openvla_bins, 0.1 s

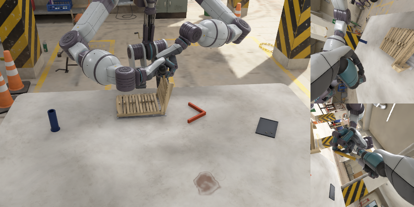R 98 -116 1337, 86 39 34, 32 -91 25, 0, tips 86 117 98, 31 58 100, 6 49 87. L 44 -123 1463, -4 100 4, 100 4 -2, 0, tips 26 -51 133, 28 -66 135, 9 -55 79. Base. Camera 966, 0 -84 -54

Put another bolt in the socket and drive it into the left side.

128 128 128 128 128 128 0 128 128 128 128 128 128 128 128 128 128 128 128 128 128 128 0 128 128 128 128 128 128 128 128 128 128 128 128
